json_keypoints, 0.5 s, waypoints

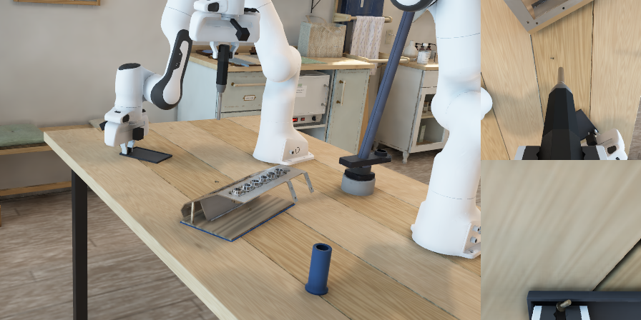R 527 -553 16, 1 0 -100, -85 -53 0, 6. L 411 -179 393, 0 -2 -100, 100 -6 0, 28. Camera 1229 1119 595, -54 -78 -31, -83 55 8
{"right": {"points": [526.4, -553.1, 136.3, 538.4, -546.5, 16.4, 516.0, -560.4, 16.3]}, "left": {"points": [410.4, -177.2, 513.3, 434.5, -180.7, 393.4, 386.7, -177.7, 393.3]}}

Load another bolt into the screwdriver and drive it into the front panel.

{"right": {"points": [524.5, -552.1, 144.3, 537.0, -545.2, 24.4, 514.1, -559.5, 24.2]}, "left": {"points": [410.3, -178.0, 514.7, 420.7, -180.1, 394.8, 400.7, -178.9, 394.7]}}
